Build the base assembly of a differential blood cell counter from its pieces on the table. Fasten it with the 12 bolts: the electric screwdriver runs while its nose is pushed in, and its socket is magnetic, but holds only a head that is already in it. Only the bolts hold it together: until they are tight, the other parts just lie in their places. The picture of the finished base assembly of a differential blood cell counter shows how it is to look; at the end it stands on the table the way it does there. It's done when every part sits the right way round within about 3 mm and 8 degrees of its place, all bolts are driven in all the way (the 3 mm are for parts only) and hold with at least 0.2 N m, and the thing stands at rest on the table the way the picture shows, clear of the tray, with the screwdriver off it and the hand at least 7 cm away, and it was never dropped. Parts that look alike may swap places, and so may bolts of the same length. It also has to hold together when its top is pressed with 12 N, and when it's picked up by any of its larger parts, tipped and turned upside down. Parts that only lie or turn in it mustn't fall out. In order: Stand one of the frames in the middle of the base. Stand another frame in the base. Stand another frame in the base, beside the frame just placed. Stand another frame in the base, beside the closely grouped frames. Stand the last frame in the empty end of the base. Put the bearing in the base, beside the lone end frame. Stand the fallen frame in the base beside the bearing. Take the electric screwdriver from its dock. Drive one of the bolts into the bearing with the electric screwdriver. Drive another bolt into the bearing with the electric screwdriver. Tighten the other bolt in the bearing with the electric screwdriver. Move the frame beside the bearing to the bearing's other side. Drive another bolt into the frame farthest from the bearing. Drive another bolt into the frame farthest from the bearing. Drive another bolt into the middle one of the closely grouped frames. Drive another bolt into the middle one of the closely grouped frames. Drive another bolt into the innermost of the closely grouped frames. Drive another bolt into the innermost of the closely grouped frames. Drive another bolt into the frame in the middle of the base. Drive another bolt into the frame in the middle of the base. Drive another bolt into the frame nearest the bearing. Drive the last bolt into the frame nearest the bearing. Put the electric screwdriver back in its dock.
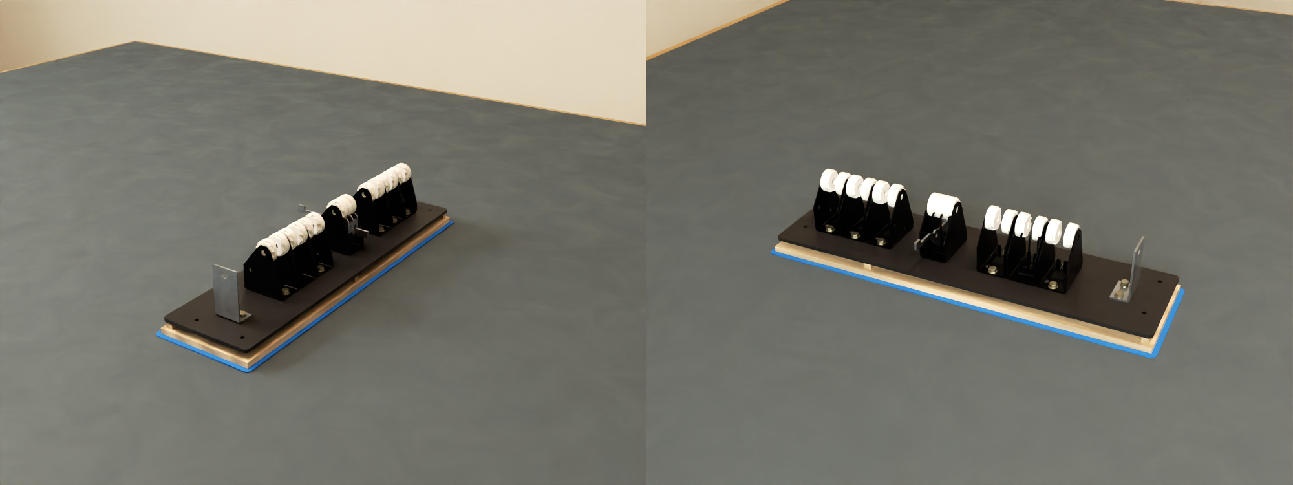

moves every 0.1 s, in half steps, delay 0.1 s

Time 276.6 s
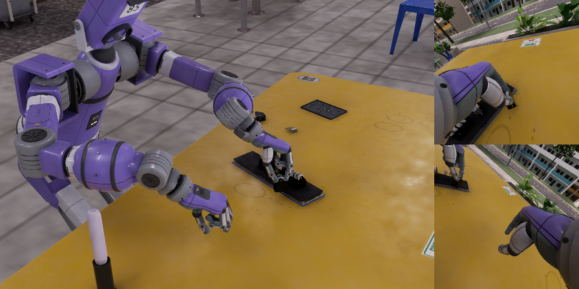C528 R493698518512599508599489494017t515524625i515570625m506543574r490540566e392651532 L542699581512597479402508480005t515467624i515438625m507455563r490457555e501665659

L580454540506454500500
L579454538506456500500
L572460536506460500500
L556472528504470501500
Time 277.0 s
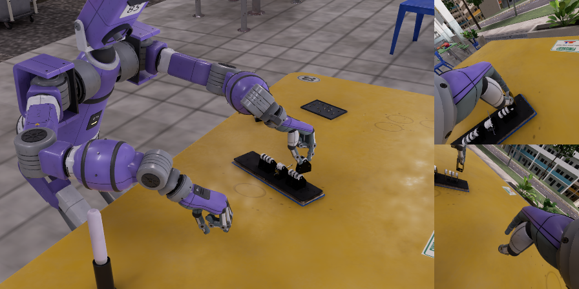C528 R493698518511599508599489494017t515524625i515570625m506543574r490540566e392651532 L558690589516598488414508450005t515467624i516438625m507455563r490457555e498655649

L536486517502480499500
L517494508
hold
L500500500501500498500
